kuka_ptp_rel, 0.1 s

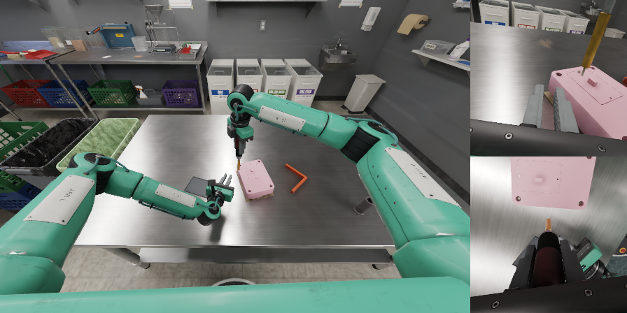R joints 81 20 -78 89 -98 99 130, 611 -34 269, 0 1 -100, -89 -46 0, 30. L joints 73 23 -125 107 -28 -75 -59, 593 17 104, 92 -33 -19, -33 -94 0, 14. Torso joints 675. Base. Camera 138 -2 708, 70 -2 -72, -3 -100 0

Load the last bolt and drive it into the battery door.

R: PTP_REL {A1 -0.69, A2 2.46, A3 -0.03, A4 1.03, A5 -0.31, A6 -0.52, A7 -1.47}
R: GRIP(9.6)
L: PTP_REL {A1 1.43, A2 -1.28, A3 0.21, A4 1.22, A5 3.34, A6 2.42, A7 -2.06}
